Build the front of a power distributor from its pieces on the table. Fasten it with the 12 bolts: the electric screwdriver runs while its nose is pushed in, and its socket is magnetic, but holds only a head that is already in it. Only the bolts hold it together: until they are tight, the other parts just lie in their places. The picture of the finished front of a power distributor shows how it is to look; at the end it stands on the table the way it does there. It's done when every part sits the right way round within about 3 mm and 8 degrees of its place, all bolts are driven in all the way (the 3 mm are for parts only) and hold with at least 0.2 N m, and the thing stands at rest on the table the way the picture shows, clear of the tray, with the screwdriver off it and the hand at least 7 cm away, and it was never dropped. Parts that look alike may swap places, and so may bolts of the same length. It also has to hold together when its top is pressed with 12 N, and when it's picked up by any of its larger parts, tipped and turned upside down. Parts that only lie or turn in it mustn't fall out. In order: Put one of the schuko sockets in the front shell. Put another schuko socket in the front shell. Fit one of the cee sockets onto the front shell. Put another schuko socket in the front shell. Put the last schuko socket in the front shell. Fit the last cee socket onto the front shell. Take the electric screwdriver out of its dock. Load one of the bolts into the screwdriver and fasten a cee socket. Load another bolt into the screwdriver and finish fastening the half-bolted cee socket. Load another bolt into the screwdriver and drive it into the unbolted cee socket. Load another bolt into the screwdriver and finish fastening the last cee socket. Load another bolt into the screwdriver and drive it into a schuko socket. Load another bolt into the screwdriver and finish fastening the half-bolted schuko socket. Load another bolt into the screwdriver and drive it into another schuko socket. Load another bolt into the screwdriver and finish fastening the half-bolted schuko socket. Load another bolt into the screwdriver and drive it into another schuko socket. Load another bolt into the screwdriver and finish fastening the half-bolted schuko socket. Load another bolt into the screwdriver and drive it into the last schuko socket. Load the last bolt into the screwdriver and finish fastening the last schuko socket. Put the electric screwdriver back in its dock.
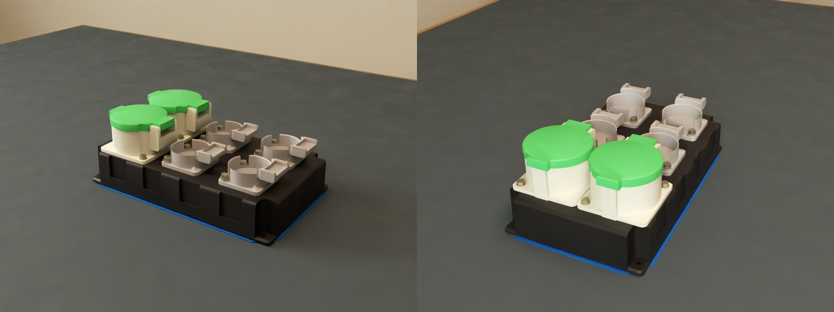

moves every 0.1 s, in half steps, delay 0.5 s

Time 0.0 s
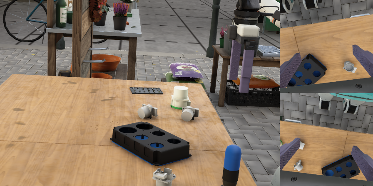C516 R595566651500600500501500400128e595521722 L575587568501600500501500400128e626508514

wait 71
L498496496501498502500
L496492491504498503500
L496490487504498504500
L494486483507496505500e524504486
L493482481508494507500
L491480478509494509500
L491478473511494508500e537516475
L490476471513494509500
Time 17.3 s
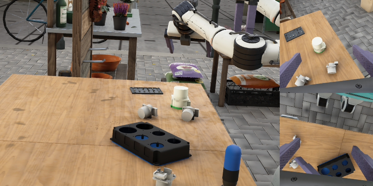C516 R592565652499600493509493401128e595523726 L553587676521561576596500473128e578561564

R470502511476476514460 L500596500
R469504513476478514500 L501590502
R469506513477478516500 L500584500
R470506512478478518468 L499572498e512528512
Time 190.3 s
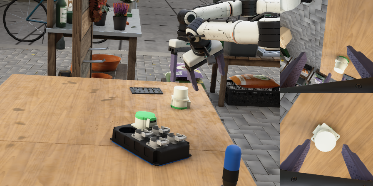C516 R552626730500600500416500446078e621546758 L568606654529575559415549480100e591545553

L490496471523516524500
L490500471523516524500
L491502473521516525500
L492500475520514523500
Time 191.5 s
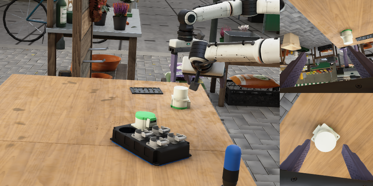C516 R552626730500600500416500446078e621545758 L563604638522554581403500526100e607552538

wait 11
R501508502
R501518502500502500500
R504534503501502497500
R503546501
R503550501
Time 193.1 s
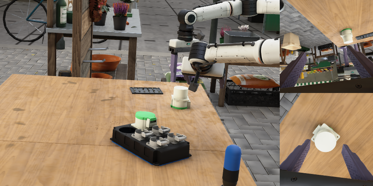C516 R552626730500600500416500446078e621545758 L563604637522554581404500526100e607552538

R501548502
R500536500
R499522498
R500510500
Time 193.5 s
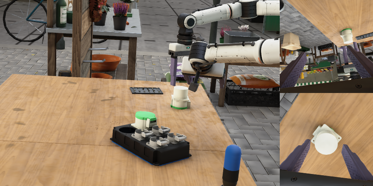C516 R553631730501600500415501447078e620547757 L563604637522554581404500526100e607552538

hold
hold
R498500501500502500460
R498500501500502500460
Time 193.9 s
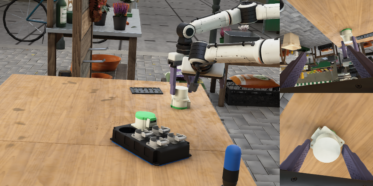C516 R553640730502600500415501447078e620553755 L563604637522554581404500526100e607552538

R500500500500500500460
R502498499500500500460
R502498499500500500490
R500498500500500500490
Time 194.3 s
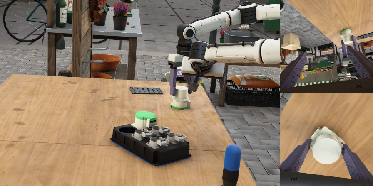C516 R553641730501600500415501447078e620553755 L563604637522554581404500526100e607552538

R500500500500500500490
hold
hold
hold
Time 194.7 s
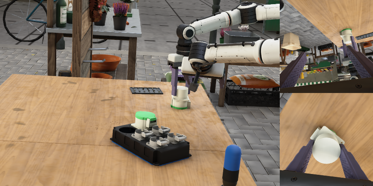C516 R553641730501600500415501448060e620553755 L562604637522554581404500526100e607552538

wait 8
R500498500
R500492500
R500482500
R500468500
R500456496496500502500e504474512
R504452485490500503500
R505456473484502504500
R509466460476506505500
R511468450470506506500
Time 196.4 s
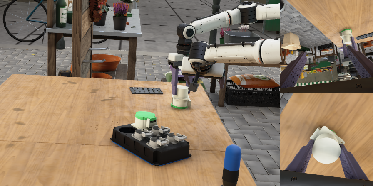C516 R553640730501600500415501448060e620553756 L562604637522554581404500526100e607552538

R515472444466506508500
R514474442466506508500
R514476442465506506500e528514529
R512476443465506506500
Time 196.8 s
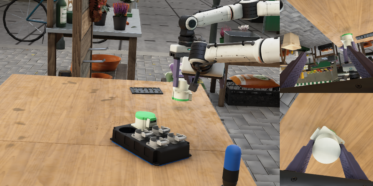C516 R554631727499600494415496448060e622549759 L563604637522554581404500526100e607551538

R512478443465506506500
R512478443464506504500
R512480443462506505500
R512480443463506507500
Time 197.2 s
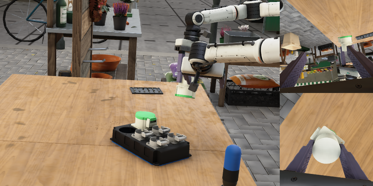C516 R556625715492595470413479455060e629551767 L563604637522554581404500526100e607551538

R514482442465504506500
R513480445464504504500
R513482445464504504500e521538503
R514482446464504504500
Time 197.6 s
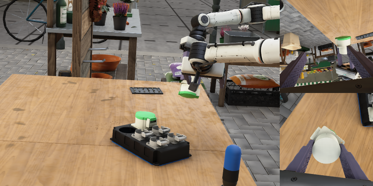C516 R559620702487584447412465467060e635556772 L563603637522554581404500526100e607552538

R514484446463504503500
R514484446463504503500
R516488447464502504500
R516488447464502504500
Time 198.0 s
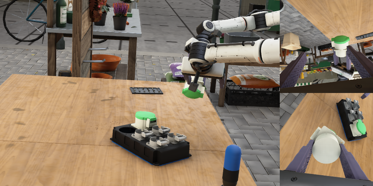C516 R561616690481566427413454481060e641564774 L562604637522554581404500526100e607552538

R515490448463502503500
R514492451463502503500
R513492454466502503500
R513494458470500503500
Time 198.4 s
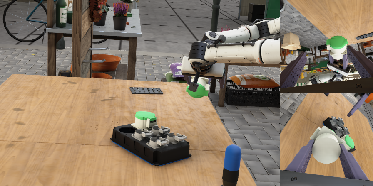C516 R564613678477544413414449497060e645574773 L563604637522554581404500526100e607552538

R510494471477500503500
R505496484485500501500e506518481
R503498492494500501500
hold
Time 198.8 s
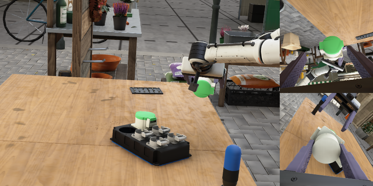C516 R567611667475518405415448513060e651588765 L562604637522554581404500526100e607552538

hold
hold
hold
R500498500498500501500
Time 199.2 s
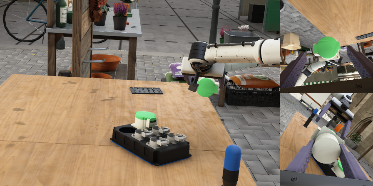C516 R569610661474501403416450522060e653596758 L562604637522554581404500526100e607552538

hold
hold
hold
hold
hold
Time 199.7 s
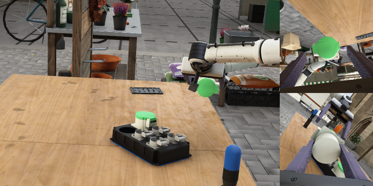C516 R569610660474501403416450522060e653596758 L562604637522554581404500526100e607552538

hold
L501500502
L504504507
L506512517
L511520530502500499500
L513526540
L514526542
L511522537
L506516526503500501500
